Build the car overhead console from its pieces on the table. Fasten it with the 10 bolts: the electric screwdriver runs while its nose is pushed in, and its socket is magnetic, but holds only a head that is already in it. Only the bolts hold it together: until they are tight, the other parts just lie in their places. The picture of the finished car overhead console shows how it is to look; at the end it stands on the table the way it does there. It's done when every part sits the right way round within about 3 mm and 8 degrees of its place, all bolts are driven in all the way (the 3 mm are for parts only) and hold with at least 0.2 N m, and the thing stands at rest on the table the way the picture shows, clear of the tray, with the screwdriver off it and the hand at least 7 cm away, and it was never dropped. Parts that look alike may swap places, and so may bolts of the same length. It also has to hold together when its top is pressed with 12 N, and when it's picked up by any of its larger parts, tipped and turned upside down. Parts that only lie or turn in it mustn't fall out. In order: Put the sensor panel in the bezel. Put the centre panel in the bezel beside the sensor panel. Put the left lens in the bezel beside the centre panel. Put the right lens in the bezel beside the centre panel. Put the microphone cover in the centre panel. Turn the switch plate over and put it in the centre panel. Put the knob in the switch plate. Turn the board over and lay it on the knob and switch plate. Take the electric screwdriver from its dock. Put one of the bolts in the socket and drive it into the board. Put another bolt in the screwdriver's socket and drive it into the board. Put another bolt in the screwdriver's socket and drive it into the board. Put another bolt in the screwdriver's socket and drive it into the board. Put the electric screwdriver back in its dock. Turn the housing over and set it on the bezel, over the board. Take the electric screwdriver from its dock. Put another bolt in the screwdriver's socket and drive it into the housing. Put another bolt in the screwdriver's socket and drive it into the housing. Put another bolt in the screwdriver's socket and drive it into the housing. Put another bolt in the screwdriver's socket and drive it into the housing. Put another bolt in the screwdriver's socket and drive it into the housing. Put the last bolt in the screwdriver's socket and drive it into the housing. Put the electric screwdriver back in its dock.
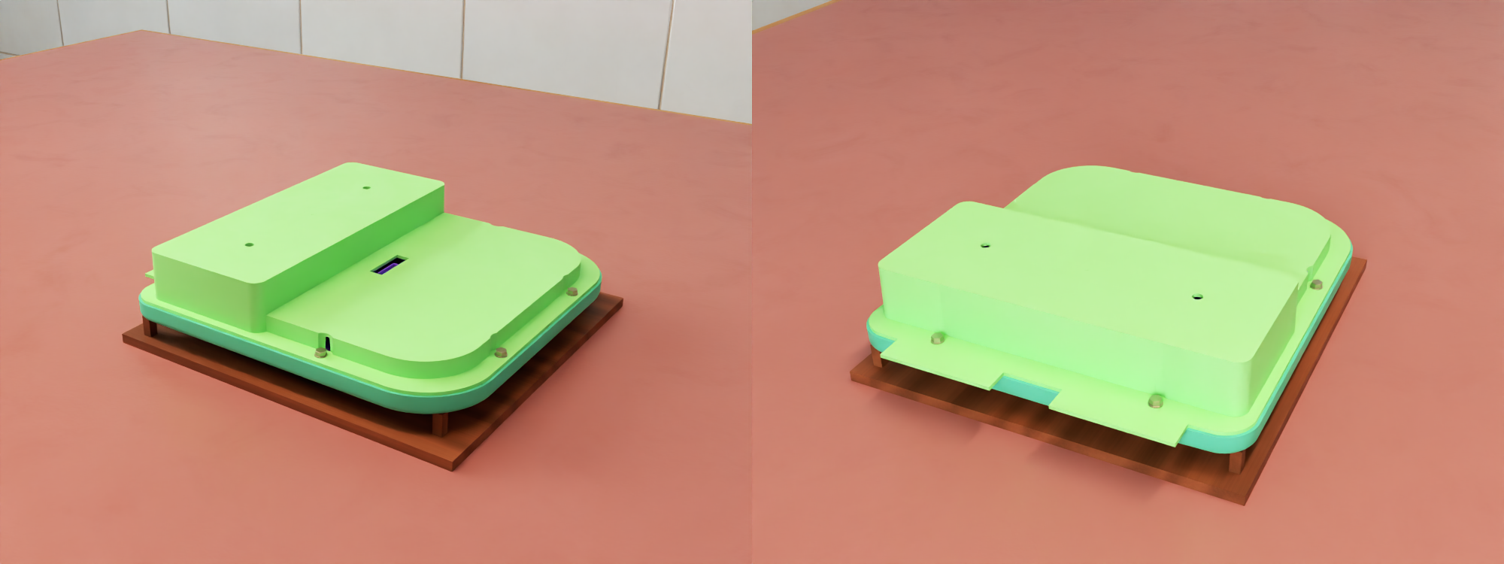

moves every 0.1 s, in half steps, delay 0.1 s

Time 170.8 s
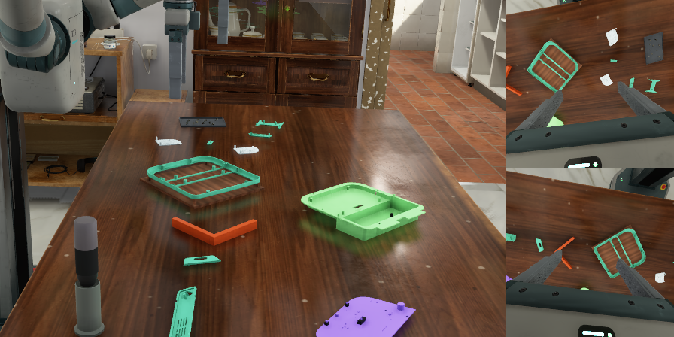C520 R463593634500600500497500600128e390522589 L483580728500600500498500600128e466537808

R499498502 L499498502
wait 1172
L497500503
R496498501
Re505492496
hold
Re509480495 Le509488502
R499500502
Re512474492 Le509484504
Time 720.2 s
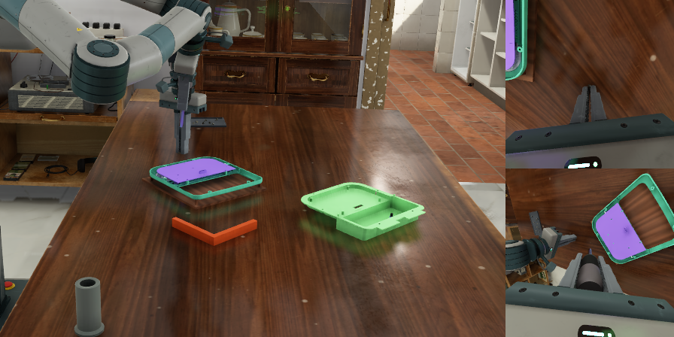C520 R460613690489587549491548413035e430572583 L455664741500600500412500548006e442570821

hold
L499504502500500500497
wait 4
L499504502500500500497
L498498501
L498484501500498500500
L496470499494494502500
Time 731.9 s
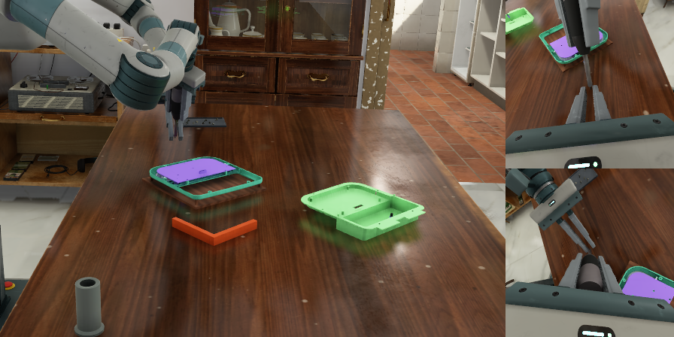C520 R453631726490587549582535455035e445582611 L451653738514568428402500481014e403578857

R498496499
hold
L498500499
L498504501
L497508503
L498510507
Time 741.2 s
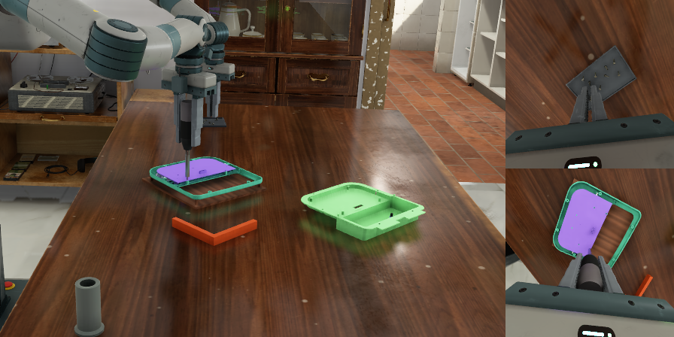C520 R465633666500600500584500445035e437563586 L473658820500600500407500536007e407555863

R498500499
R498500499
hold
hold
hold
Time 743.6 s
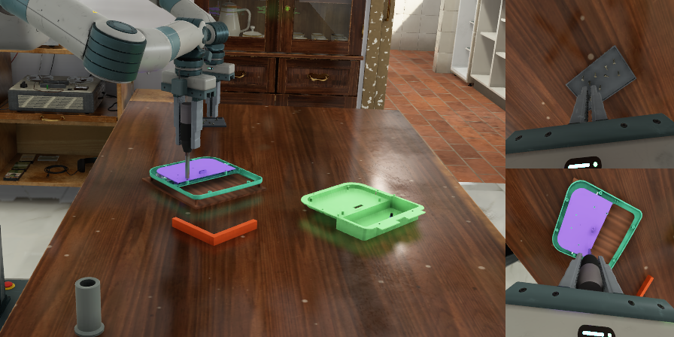C520 R465634666500600500584500445035e437564586 L472658820500600500407500536007e407555863

hold
hold
R498506499
hold
R498506499
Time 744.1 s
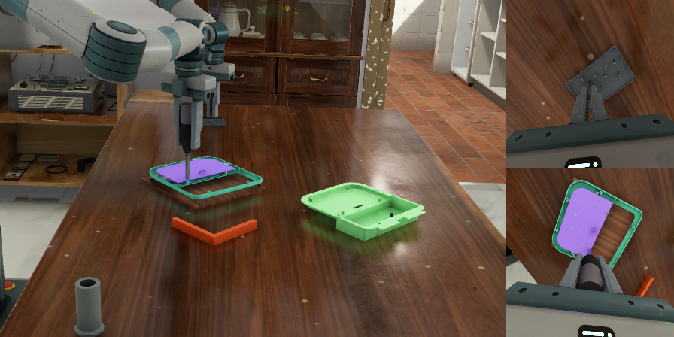C520 R465634666500600500584500445035e437564586 L472658820500600500407500536007e408555863

hold
R498506499
hold
R498506499
hold
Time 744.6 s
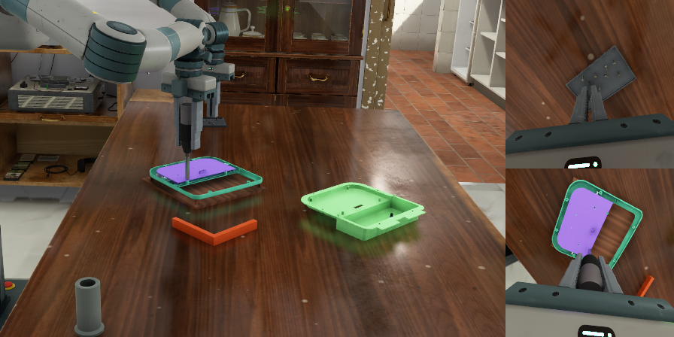C520 R465635666500600500584500445035e437564586 L472658820500600500407500536007e408555863

R498506499
hold
R498506499
hold
R498506499
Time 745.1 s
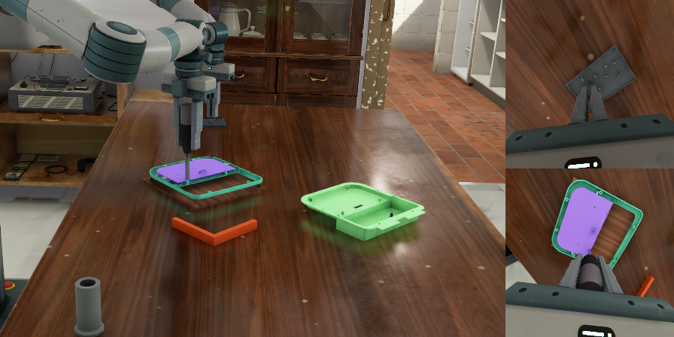C520 R465635666500600500584500445035e437564586 L472658820500600500407500536007e408555863

hold
R498506499
hold
R498506499
hold
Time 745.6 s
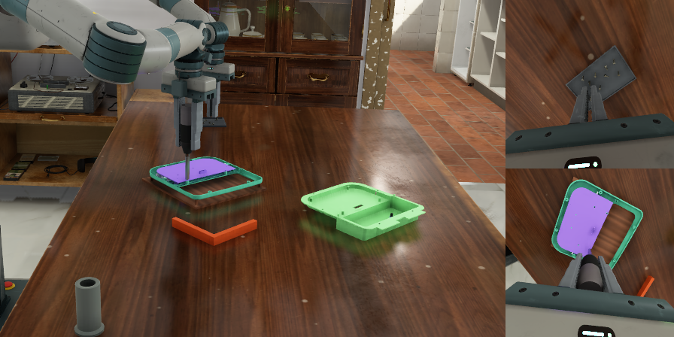C520 R465635666500600500584500445035e437564586 L472658820500600500407500536007e408555863

R498506499
hold
R498506499
hold
R498508499
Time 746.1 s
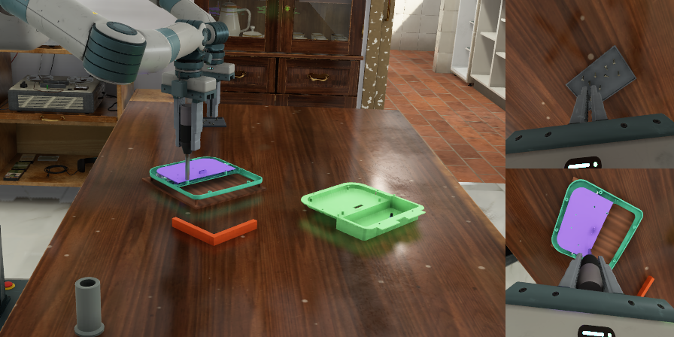C520 R465635666500600500584500445035e437564586 L472658820500600500407500536007e408555863

hold
R498506499
hold
hold
hold
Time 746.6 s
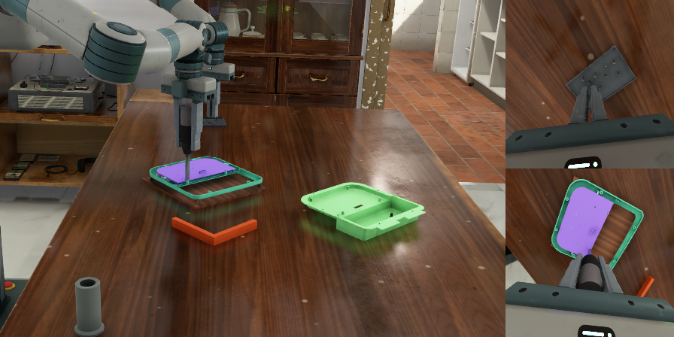C520 R465635666500600500584500446035e437564586 L472658820500600500407500536007e408555863

hold
hold
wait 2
Re473588516
hold
hold
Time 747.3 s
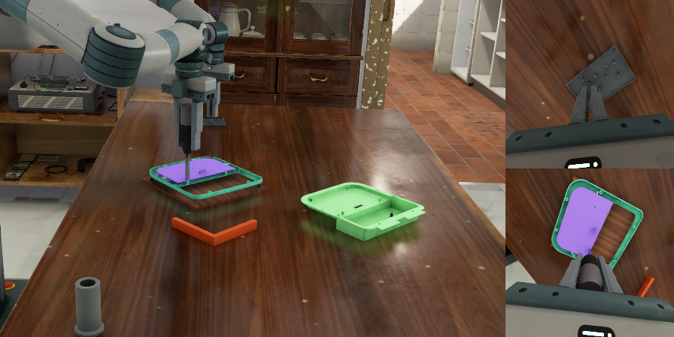C520 R465635666500600500584500445035e436566586 L472658820500600500407500536007e408555863

hold
R498506499
hold
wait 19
R498504499 L498500499
R498498499 L498510499
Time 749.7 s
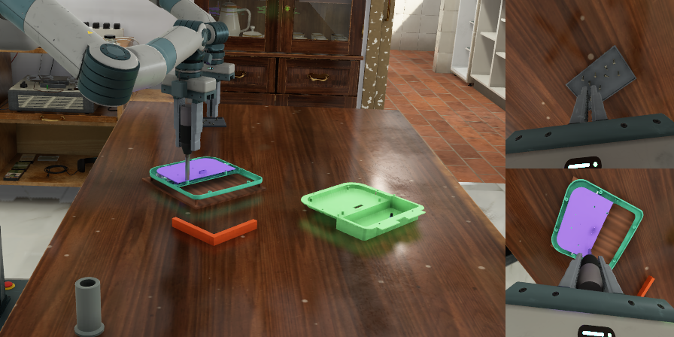C520 R465635666500600500583500445035e433575588 L472658820500600500407500536007e407555863

R497492497502500501500 L496518499
R499492490511500503500 L495522497
R499496482522500504500 L497520497
R501500475531500506500 L499516496
R501502473533500505500 L499512498
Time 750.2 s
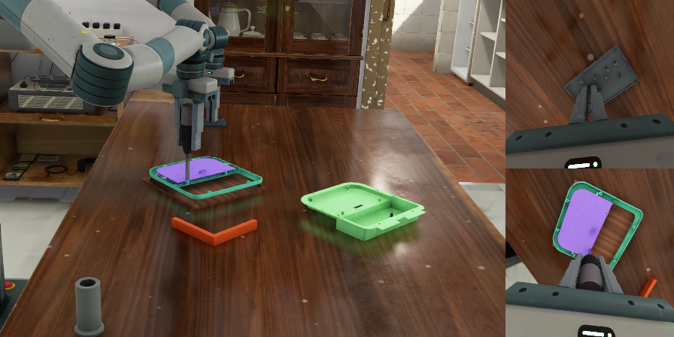C520 R466635664498600508583506445035e431574584 L472662820500600500407500536007e408556863

R501504473533500505500 L498508501
R501506473531500506500
R501504475531500508500
R504504476529500506500 L498502501500500500503
R504504478527500507500 L498502501500500500503
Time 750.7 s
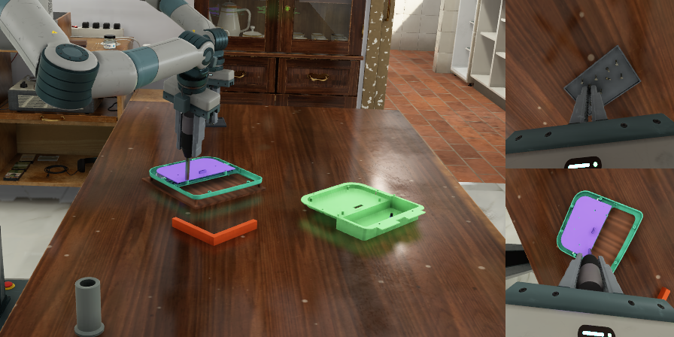C520 R466635659494594533583524449035e418573572 L472663820500600500407500536007e408557862

R503502481522500504500 L498502501500500500497
R503496487513500503500 L496502501500500500496
R502486491 L496502501500500500497
R502468493
R500452500 L496496501
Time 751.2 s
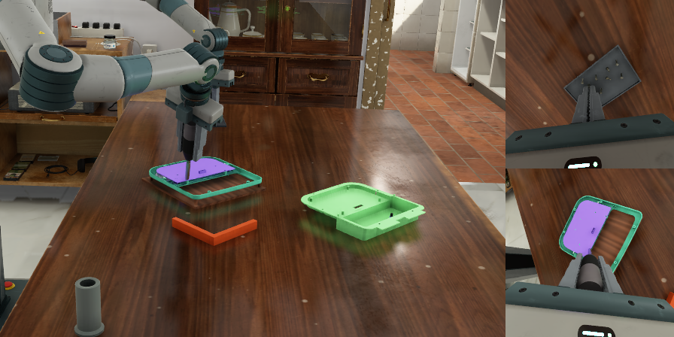C520 R467635656491589545582532453035e412573568 L472663820500600500407500536002e408557862

R495442528 L498480499
R486446562502500501500 L494466487496496499500
R481462595 L487462452485490498500
R475480613 L474470414473482499500
R477492625504500501500 L465480381465476500500
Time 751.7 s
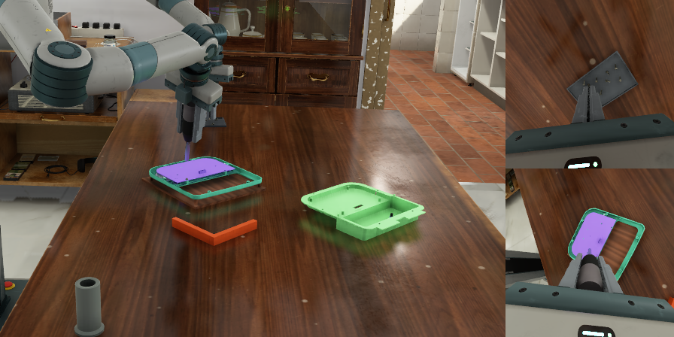C520 R466626666490589545582533453035e415572570 L471659816501600496406502533002e407556863

R476494629e563534570 L461486368460474499500e488514503
R474492630 L460488366458472499500
R472490630504500499500 L461488368456472500500
R470492631 L461492370457474502500
R472494630504500501500 L461492370457474502500
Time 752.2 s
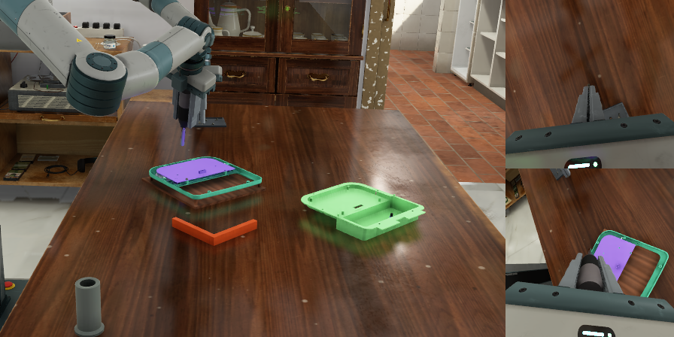C520 R461625692490588547582534453035e428579584 L464656790505595469401509513002e404559864

R473492628 L461492368455474504500
R476494623504500501500 L460490366455474504500e495538491
R477504610 L460488364456476506500
R480516591 L460488364456478506500
R484526563 L460488366457478508500
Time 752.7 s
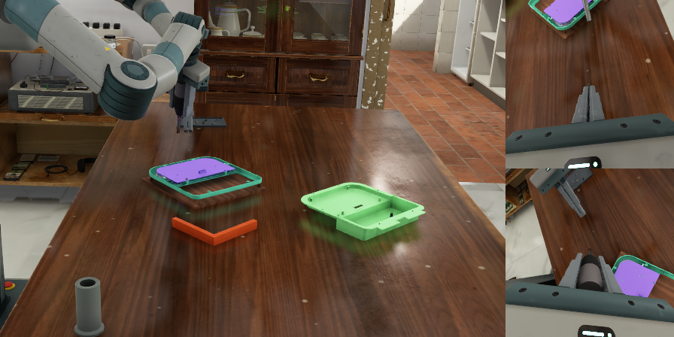C520 R455626718489587549581536454035e439586604 L457655762510582443401507492002e402566863

R488528539 L466492379462480506500
R493524519 L476500407472486506500
R495514505 L485510438484492502500
R496508501 L495510466
R496504499 L499508482
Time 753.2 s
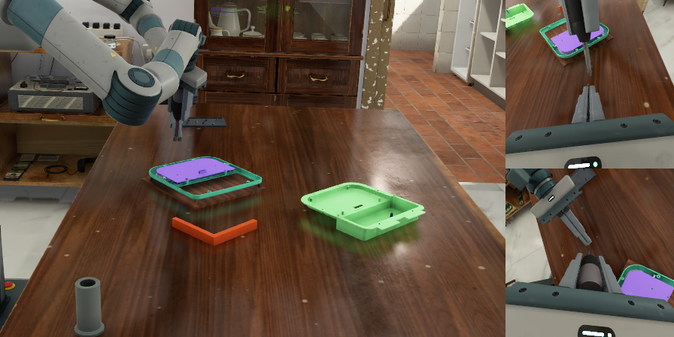C520 R454631725490587549581536454035e440591612 L452655742514568428402500481002e402577859

L499504490
hold
R498498499
hold
hold
hold
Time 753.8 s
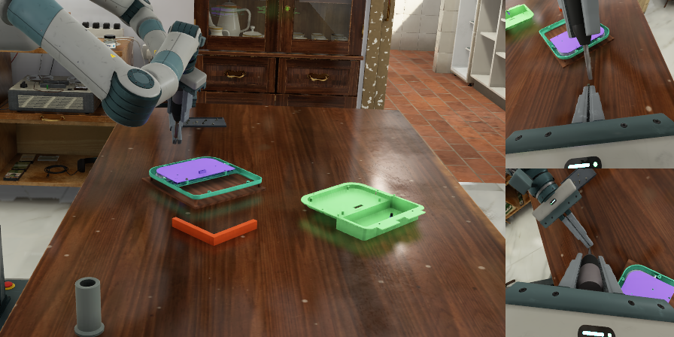C520 R453632725490587549581536454035e440591612 L452656740514568428402500480002e402579858

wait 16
L497498497
L495496491
L494494485
L493492483
L494492485
L495490489
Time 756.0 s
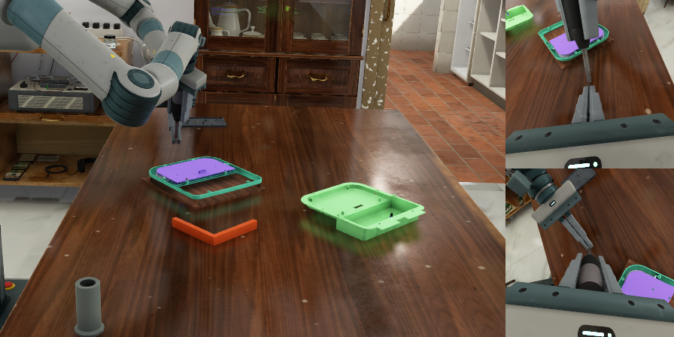C520 R453632725490587549581536454035e440591612 L451655739514568428402500480002e403580857

L496490493
hold
L499496496
L501496498e509494495
L504496499
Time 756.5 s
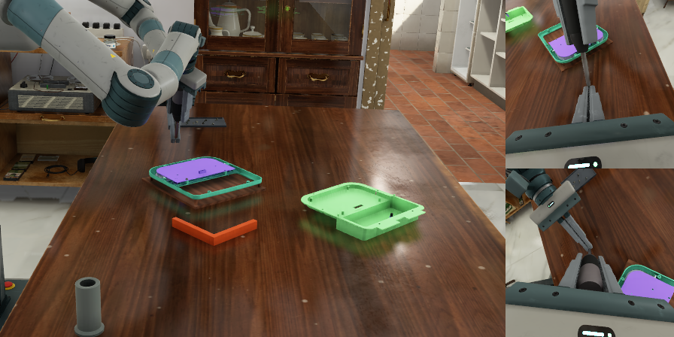C520 R454632725490587549581535454035e440591612 L451654738514568428402500480002e403580857

L501494502
L496494501
L495496497
L498498494
L503498495
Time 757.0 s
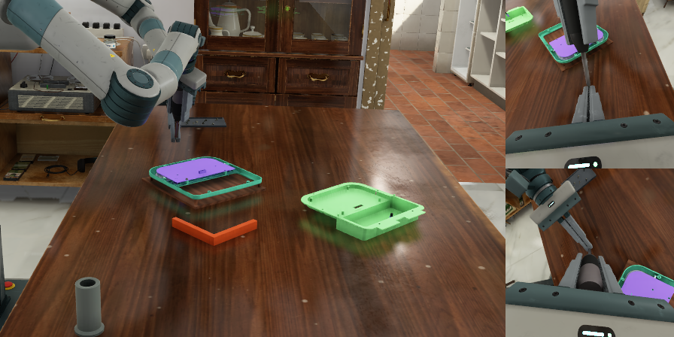C520 R454632725490586550581536454035e440591612 L451654738514568428402500480002e404579857

L504496499
L500496500
R496498499500506506500 L496496499
R496498499496522516500 L497496497
R496498499494540524500
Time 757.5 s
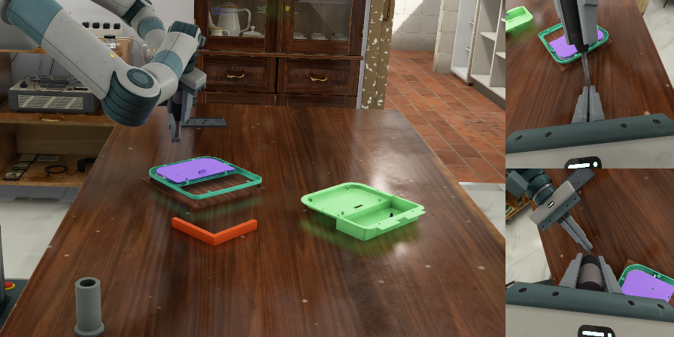C520 R454632725490586549580536452035e440591612 L451654738514568428402500481002e404579856

R496498501494552531500 L499496496
R496498499495556533500
R496498499495556535500
R496498499495556535500
R496500499495558535500
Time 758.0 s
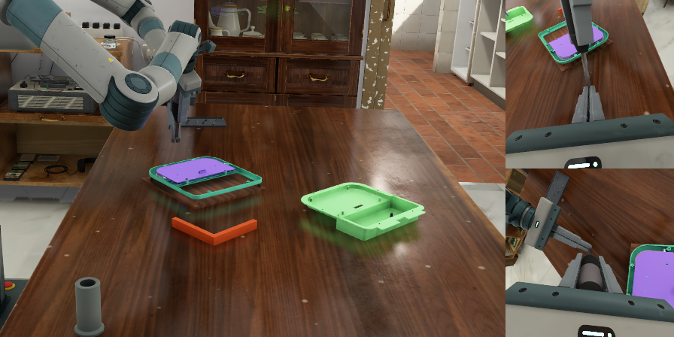C520 R454632725490587549549547426035e438594613 L451654738514568428402500481002e404579856

R496500499495558535500
R496500499493558535500
R495498497493556535500
R495498497493556533500
R495498497495546528500e497508505
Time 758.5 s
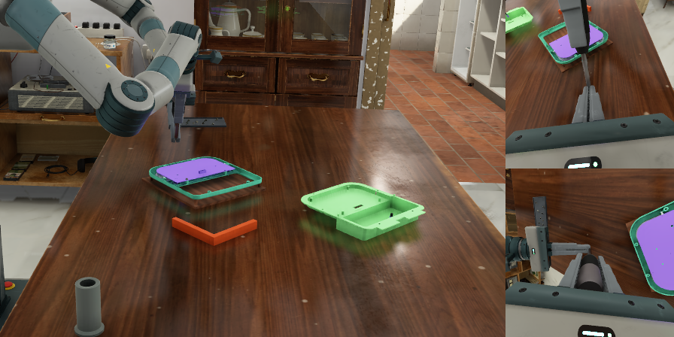C520 R454632725490586549503550413035e436597614 L451654737514568428402500481001e404579856

R498496499497520513500 L499496498
R498496499500498500500
R498496499501490496500
hold
hold
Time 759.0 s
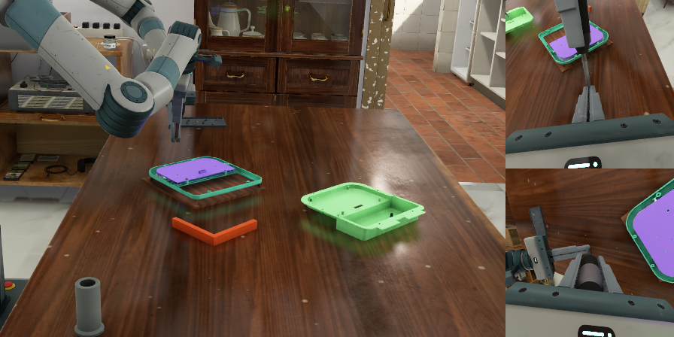C520 R454632725490587549490548413035e436598614 L451654737514568428402500481002e404579856

hold
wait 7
L498498499500500500514
L498498499500500500506
hold
hold
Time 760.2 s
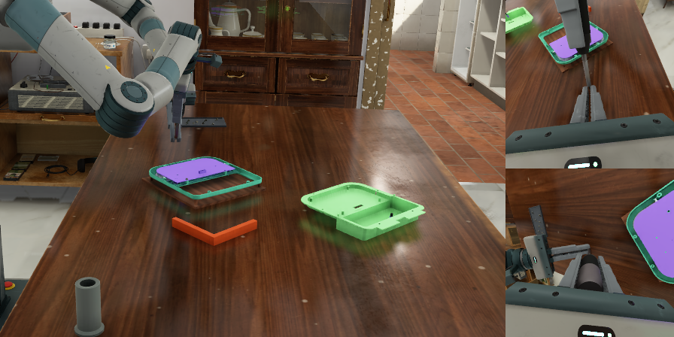C520 R454632725490586549491548413035e436598614 L451653737514568428402500481006e404579856

hold
L498502501
L499504502
L497508505
L498510507
L496512507
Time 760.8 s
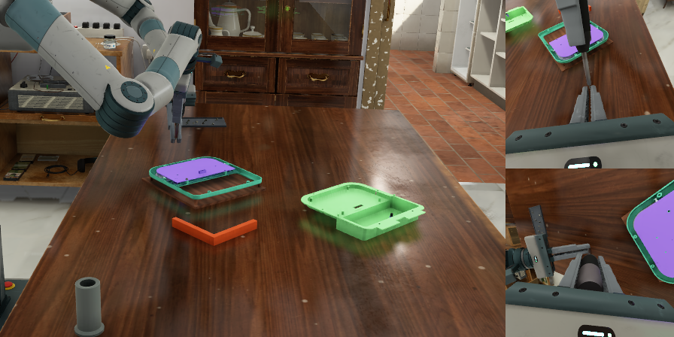C520 R454632725490586549491548413035e436598615 L451654738514568428402499481006e404579856

L496512507
hold
L498504501
hold
hold
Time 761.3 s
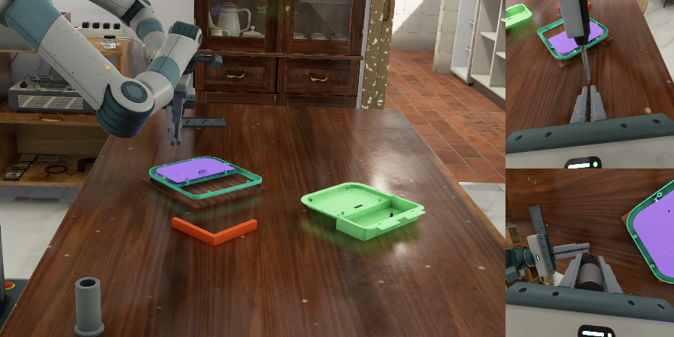C520 R454632725489586549491548413035e436598615 L451657739514568428402499481006e403580857

hold
hold
hold
hold
hold
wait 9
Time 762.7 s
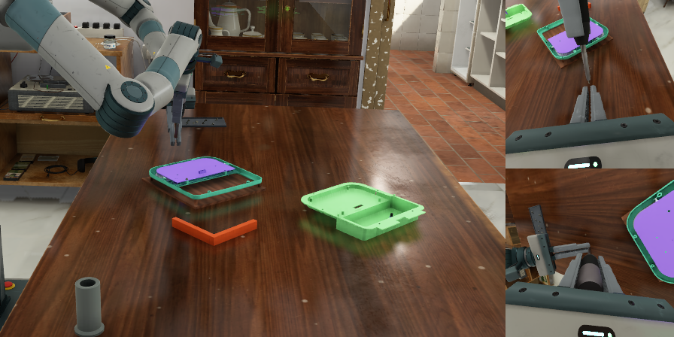C520 R454632725489586549491548413035e436598615 L451657739514568428402499481006e403580857

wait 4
R499494496 L497496503500498500500
R501480489 L497488518501494504500
R509468475498500499500 L501480539503486512503
R530462450484500496500 L513484567510466528500e484464525
R552468425471500494500 L524492593515448546500
